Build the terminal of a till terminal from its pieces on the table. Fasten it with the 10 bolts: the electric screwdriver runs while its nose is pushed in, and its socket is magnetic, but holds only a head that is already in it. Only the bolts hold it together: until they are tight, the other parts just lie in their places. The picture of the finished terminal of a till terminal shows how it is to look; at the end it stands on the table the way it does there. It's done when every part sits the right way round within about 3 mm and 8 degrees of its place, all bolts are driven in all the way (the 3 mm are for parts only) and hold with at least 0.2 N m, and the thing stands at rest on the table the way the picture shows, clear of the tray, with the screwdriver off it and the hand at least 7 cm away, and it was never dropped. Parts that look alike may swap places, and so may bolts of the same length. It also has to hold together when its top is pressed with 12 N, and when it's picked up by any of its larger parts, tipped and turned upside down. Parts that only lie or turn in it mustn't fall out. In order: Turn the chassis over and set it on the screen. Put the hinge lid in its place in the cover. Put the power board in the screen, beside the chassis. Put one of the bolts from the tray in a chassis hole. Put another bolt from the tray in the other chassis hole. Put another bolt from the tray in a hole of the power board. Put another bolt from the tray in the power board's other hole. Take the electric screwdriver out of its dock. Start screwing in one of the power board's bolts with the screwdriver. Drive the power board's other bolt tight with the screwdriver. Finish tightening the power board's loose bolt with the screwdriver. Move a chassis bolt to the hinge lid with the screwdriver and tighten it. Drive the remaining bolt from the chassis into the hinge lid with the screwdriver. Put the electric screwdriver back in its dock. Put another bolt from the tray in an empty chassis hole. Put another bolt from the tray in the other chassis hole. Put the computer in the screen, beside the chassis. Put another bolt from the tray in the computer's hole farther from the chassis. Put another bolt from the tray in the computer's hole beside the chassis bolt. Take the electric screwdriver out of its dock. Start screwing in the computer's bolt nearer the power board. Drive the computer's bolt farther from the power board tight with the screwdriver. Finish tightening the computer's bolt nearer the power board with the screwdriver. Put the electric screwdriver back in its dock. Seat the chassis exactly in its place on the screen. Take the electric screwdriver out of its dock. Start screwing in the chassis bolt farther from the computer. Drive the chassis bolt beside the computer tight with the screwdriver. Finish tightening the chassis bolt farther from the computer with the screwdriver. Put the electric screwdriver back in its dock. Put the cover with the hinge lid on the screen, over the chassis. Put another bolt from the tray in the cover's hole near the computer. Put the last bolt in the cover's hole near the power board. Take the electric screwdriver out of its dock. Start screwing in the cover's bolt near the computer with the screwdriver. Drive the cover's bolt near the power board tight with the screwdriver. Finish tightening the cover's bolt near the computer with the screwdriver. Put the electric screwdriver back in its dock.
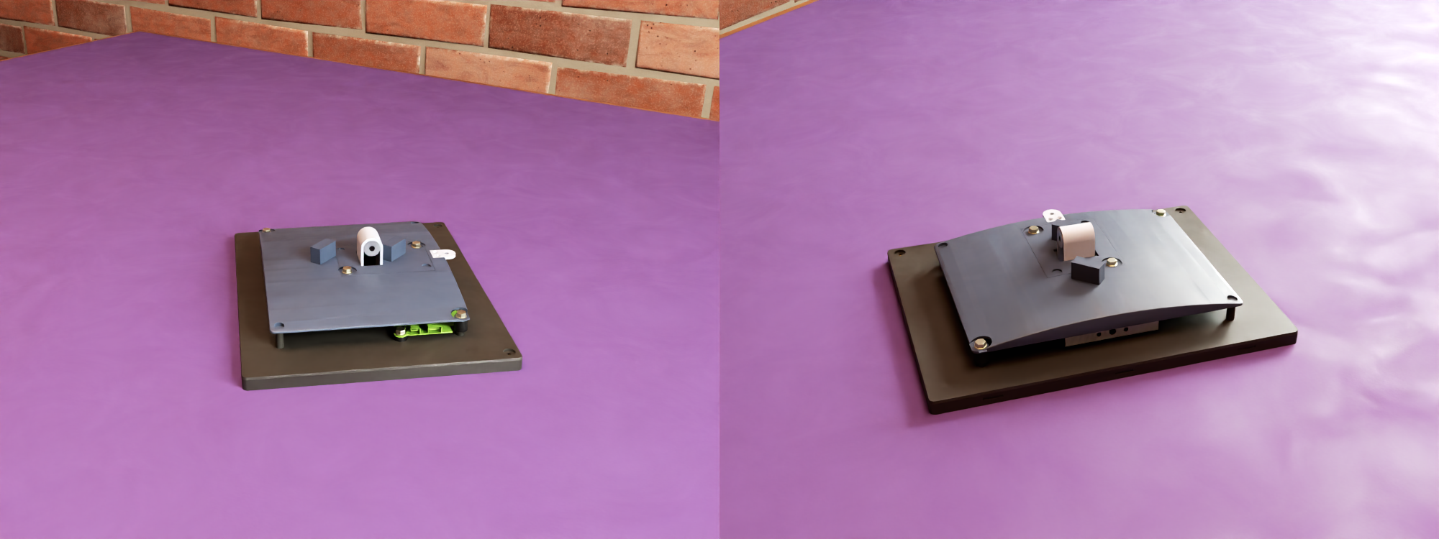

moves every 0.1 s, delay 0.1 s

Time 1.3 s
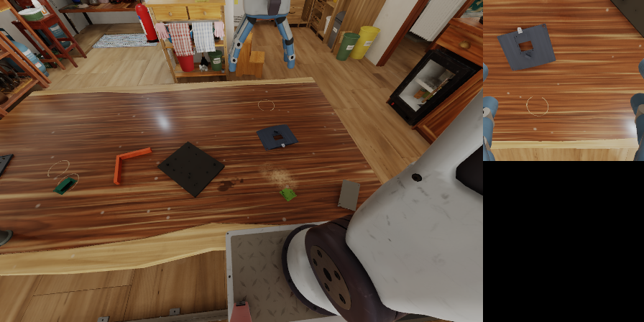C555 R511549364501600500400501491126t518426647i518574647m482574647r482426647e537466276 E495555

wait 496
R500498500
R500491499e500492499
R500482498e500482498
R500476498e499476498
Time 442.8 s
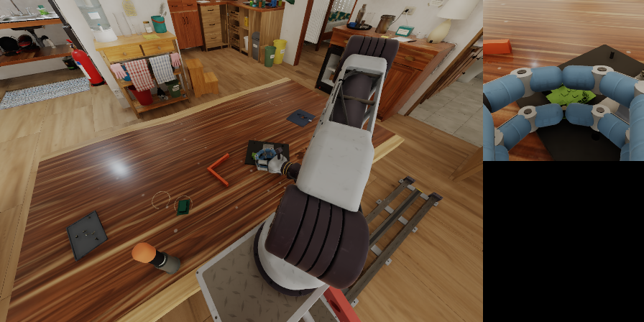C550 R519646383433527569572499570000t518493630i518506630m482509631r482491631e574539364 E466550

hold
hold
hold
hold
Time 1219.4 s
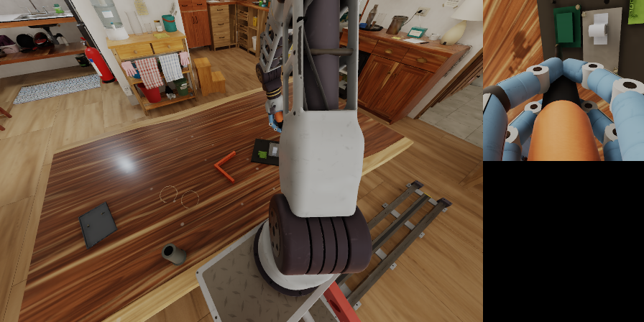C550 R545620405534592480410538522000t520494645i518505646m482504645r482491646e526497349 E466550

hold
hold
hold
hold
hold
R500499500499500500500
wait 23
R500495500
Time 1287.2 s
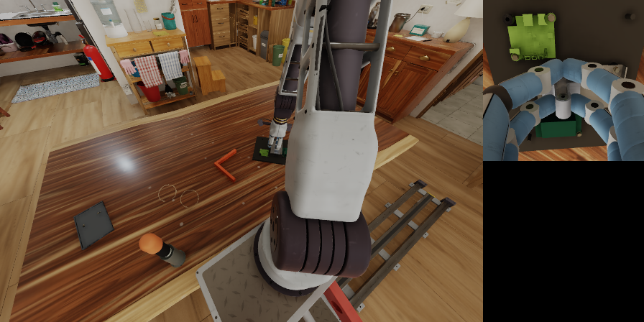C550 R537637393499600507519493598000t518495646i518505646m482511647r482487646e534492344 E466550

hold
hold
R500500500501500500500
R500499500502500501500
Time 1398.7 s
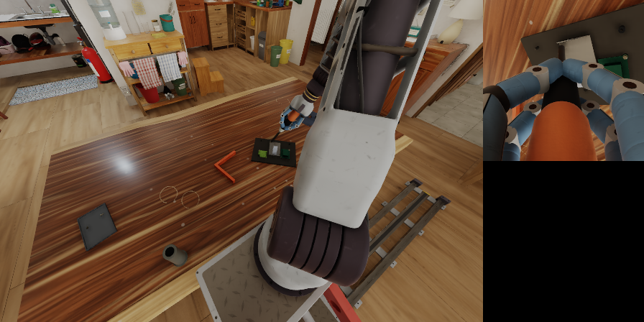C550 R551618407463592508582537455000t519494645i518506646m482506646r482490645e552492340 E466550

R500503500
hold
hold
hold
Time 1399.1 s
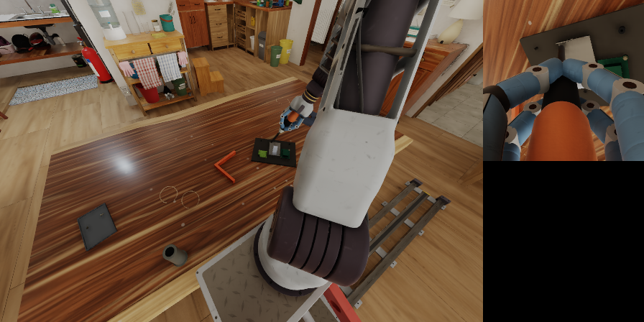C550 R551619407463592508582537455000t519494645i518506646m482506646r482490645e552493341 E466550

hold
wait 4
R500500500
hold
hold
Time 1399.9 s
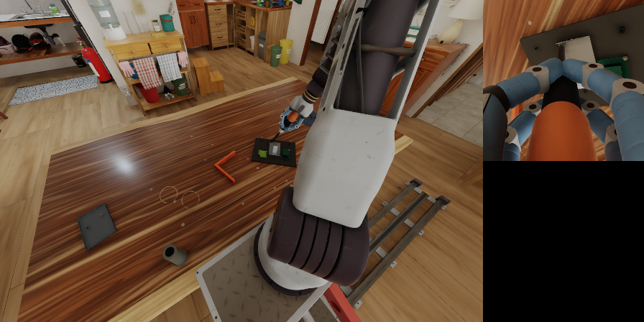C550 R551619407463592508582537455000t520494645i518506646m482506646r482490645e552493341 E466550

hold
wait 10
R499499500500500499500
R497498501499500498500
R495497501499500496500
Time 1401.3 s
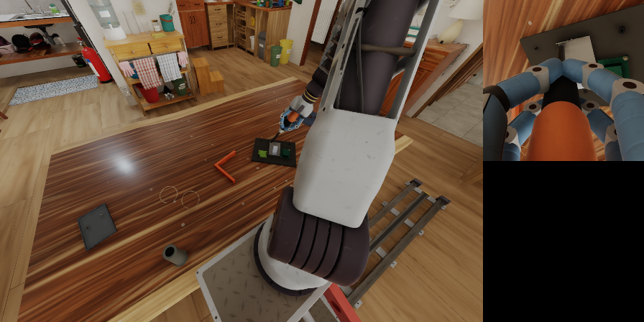C550 R550619407463593508582536455000t520494645i518506646m482506646r482490645e551493341 E466550

R494497501499499495500
R493497501499500495500
R491497502498500494500
R490496502498500493500
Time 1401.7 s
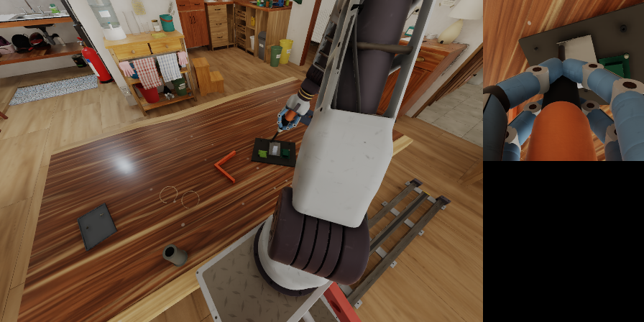C550 R548618408469595506584530455000t520494645i518506646m482506646r482490645e549491341 E466550

R490497503498500492500
R490497503498500492500
R489498504498500492500
R490498503498500492500
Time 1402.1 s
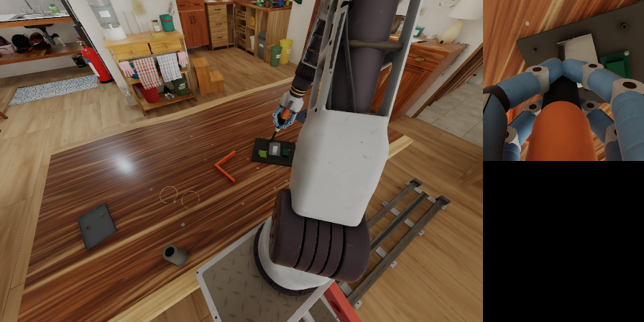C550 R544617409481598503587518454000t520494645i518506646m482506646r482490645e541490341 E466550

R490498503498500492500
R490499503498500492500
R491499503499500493500
R493499502499500493500
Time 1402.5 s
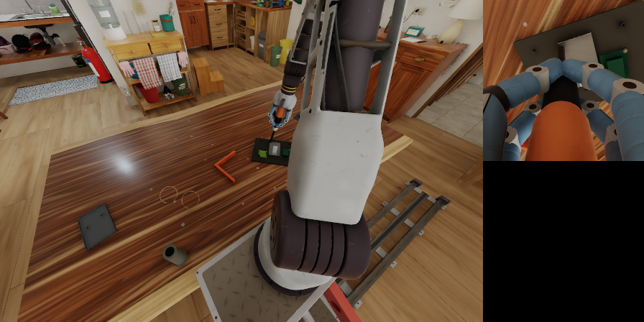C550 R540617410491600500588508454000t520494645i518506646m482506646r482490645e537490341 E466550

R493499502499500494500
R494500502499500495500
R495500501499500496500
R497499501
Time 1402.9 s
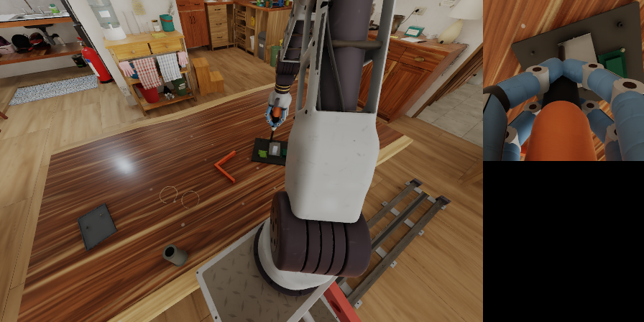C550 R538617411500600498589499454000t520494645i518506646m482506646r482490645e533490342 E466550

hold
R499499500500500500500
hold
hold
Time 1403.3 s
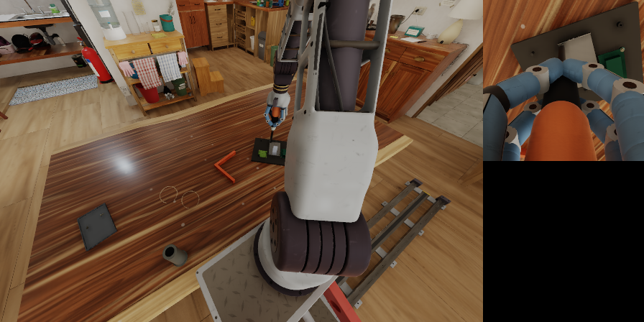C550 R537616411501600498589498454000t520494645i518506646m482506646r482490645e532490342 E466550

hold
hold
R500499499
hold
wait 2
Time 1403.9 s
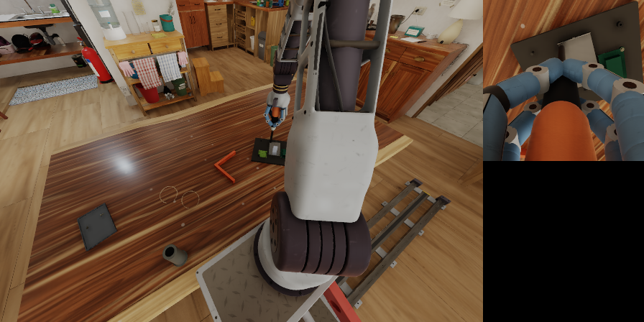C550 R537616411501600498589498454000t520494645i518506646m482506646r482490645e532490342 E466550

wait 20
R500502500
R500504500
R500504500
hold
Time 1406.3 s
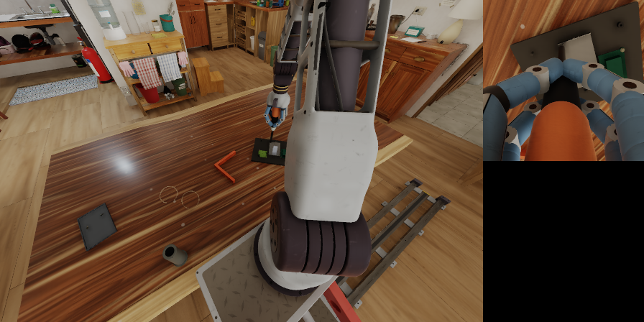C550 R538617411501600498589498454000t520494645i518506646m482506646r482490645e532491343 E466550

hold
hold
hold
hold
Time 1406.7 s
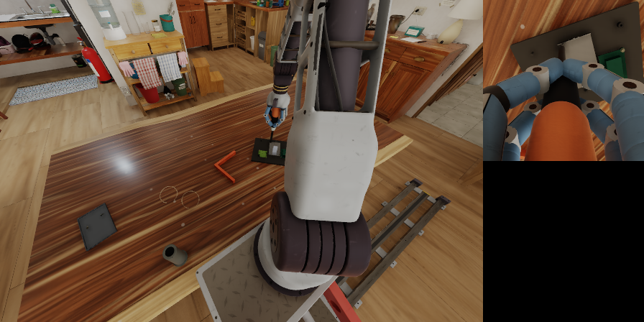C550 R538617411501600498589498454000t520494645i518506646m482506646r482490645e532491343 E466550

hold
hold
hold
hold
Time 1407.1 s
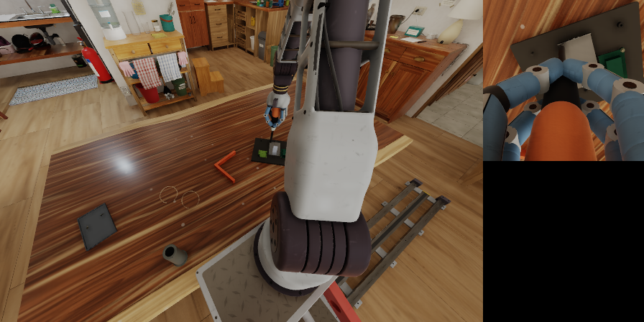C550 R538617411501600498589498454000t520494645i518506646m482506646r482490645e532491343 E466550

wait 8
R500503499
hold
hold
hold
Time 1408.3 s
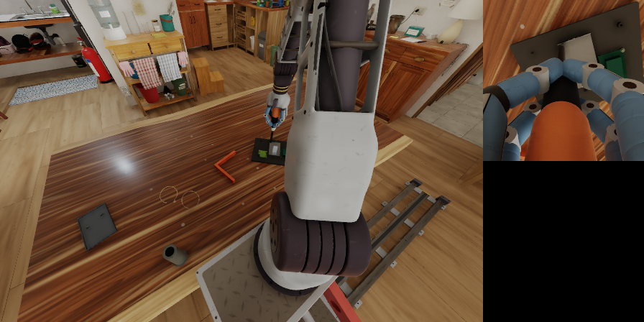C550 R538617411501600498589498454000t520494645i518506646m482506646r482490645e532491343 E466550

hold
hold
hold
hold
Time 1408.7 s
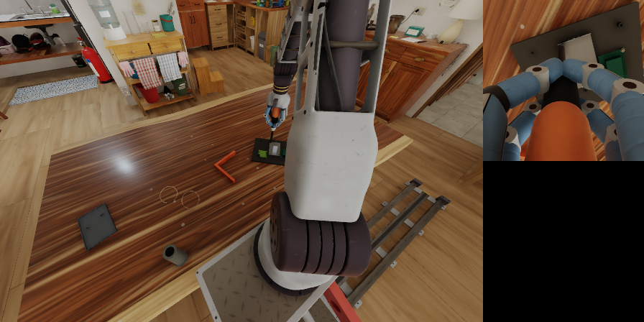C550 R538617411501600498589498454000t520494645i518506646m482506646r482490645e532491343 E466550

hold
hold
hold
R499503500
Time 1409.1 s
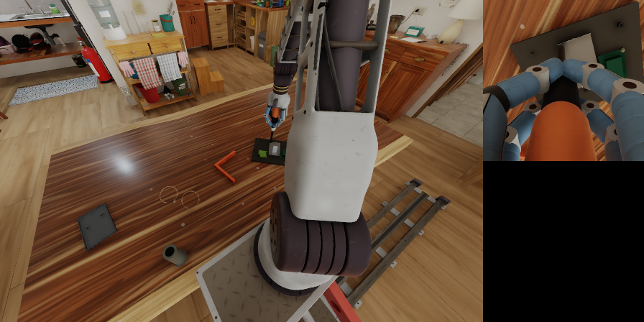C550 R538617411501600498589498454000t520494645i518506646m482506646r482490645e532491343 E466550

R499504500
hold
R500503499
hold
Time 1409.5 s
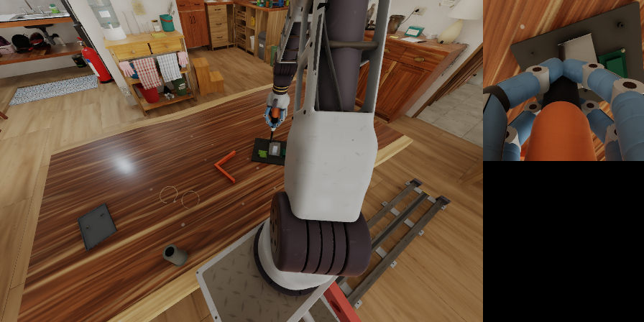C550 R537617411501600498589498454000t520494645i518506646m482506646r482490645e532491343 E466550

hold
hold
hold
hold
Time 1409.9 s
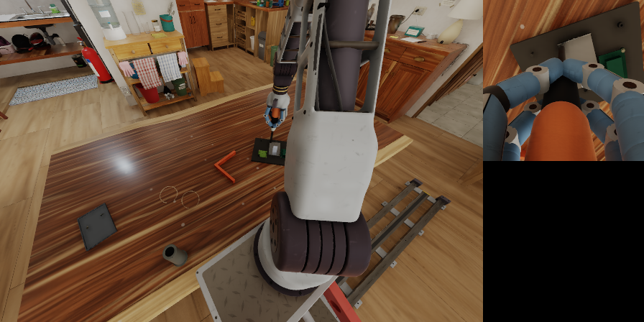C550 R537617411501600498589498454000t520494645i518506646m482506646r482490645e532491343 E466550

hold
hold
hold
hold
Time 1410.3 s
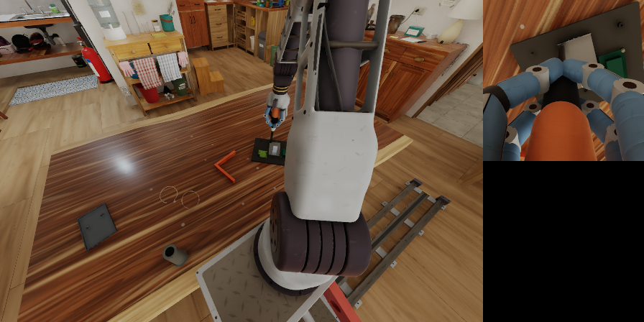C550 R537618411501600498589498454000t520494645i518506646m482506646r482490645e532491343 E466550

hold
hold
hold
hold
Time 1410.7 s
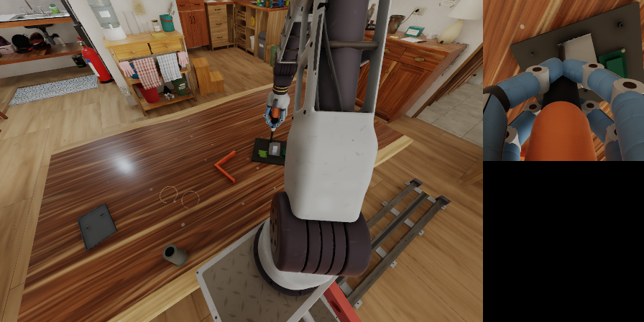C550 R537618411501600498589498454000t520494645i518506646m482506646r482490645e532491343 E466550

hold
hold
hold
hold
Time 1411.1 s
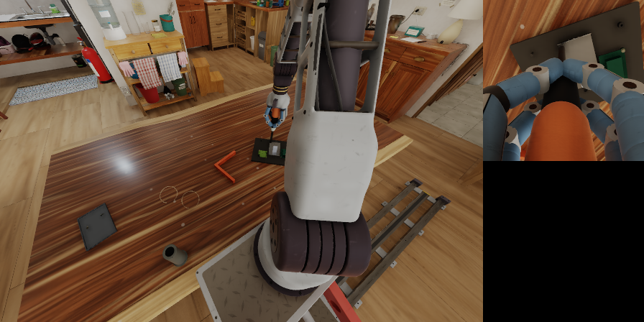C550 R537618411501600498589498454000t520494645i518506646m482506646r482490645e532491343 E466550

hold
hold
hold
hold
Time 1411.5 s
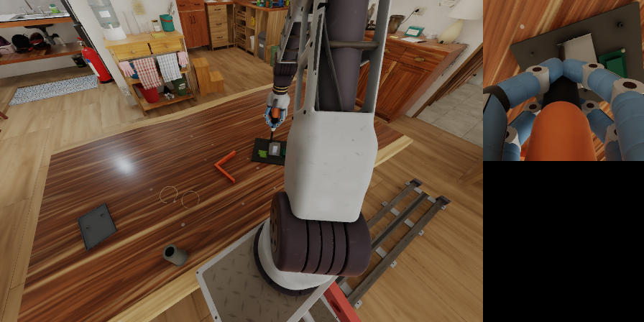C550 R537618411501600498589498454000t520494645i518506646m482506646r482490645e532491343 E466550

hold
R500501499
R500499499
R500499500
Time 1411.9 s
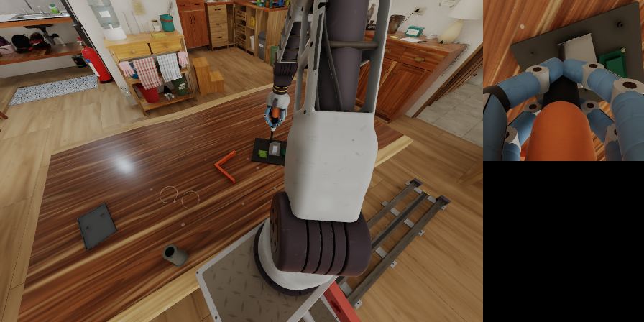C550 R538617411501600498589498454000t520494645i518506646m482506646r482490645e532490343 E466550

hold
hold
hold
hold
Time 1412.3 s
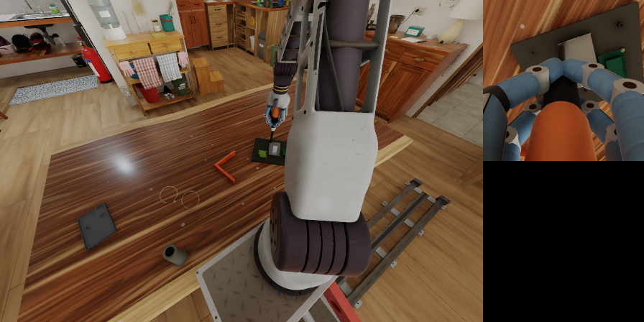C550 R538617411501600498589498454000t520494645i518506646m482506646r482490645e532491343 E466550

hold
hold
hold
hold
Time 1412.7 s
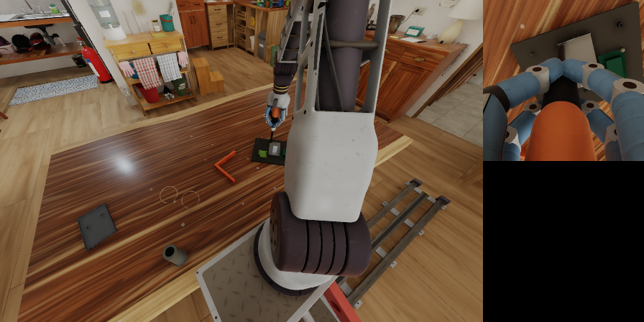C550 R538617411501600498589498454000t520494645i518506646m482506646r482490645e532491343 E466550

hold
R501500499501500501500
R503500497502500503500
R505500495503500505500
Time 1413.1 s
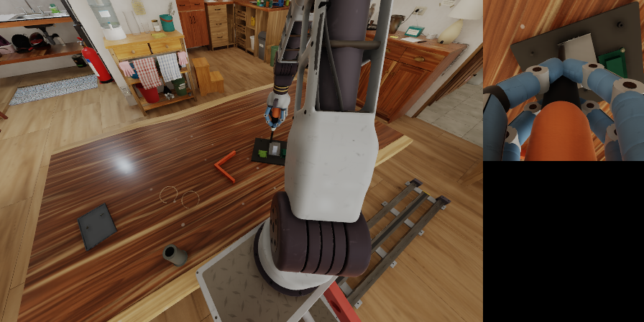C550 R538617410499600500589500454000t520494645i518506646m482506646r482490645e533490342 E466550

R507500494504500506500
R509501492506500507500
R510501491508500508500
R511502490508500509500
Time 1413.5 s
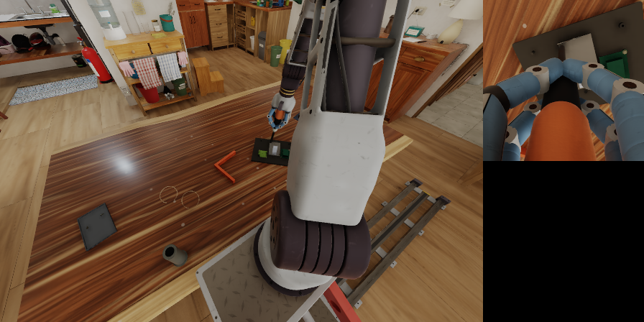C550 R541617407490599508588513455000t520494645i518506646m482506646r482490645e537487338 E466550

R512503489508500510500
R512504489508500510500
R511505490508500509500
R509505491507500508500
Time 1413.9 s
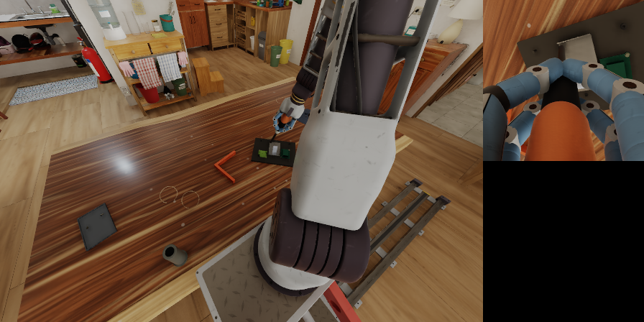C550 R545619403477595520585530457000t520494645i518506646m482506646r482490645e544485334 E466550

R508505492506500507500
R505504494505500505500
R503504496503500503500
R502500497
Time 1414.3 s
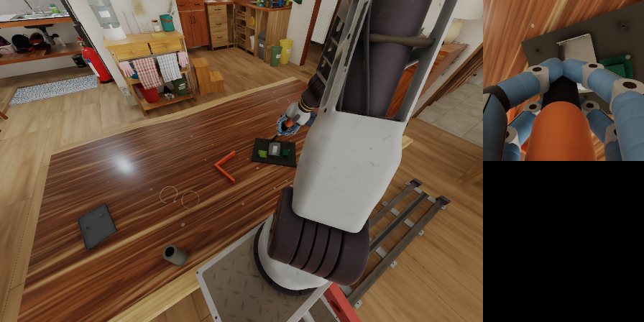C550 R548620401470591527583539459000t520494645i518505646m482505646r482490645e548486333 E466550

R503496497
R503490496
R504486496
R504486497
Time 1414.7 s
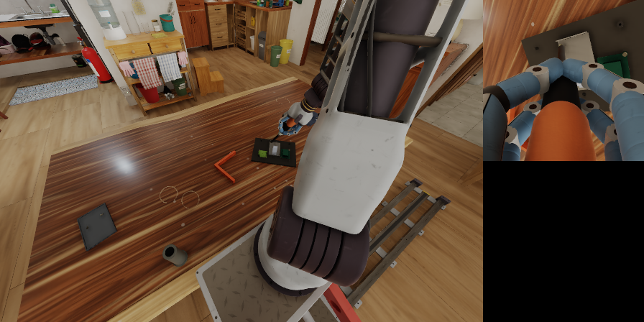C550 R549617399470591527582539459000t520494645i518506646m482505646r482490645e548484330 E466550

R504489498
hold
hold
R500499500
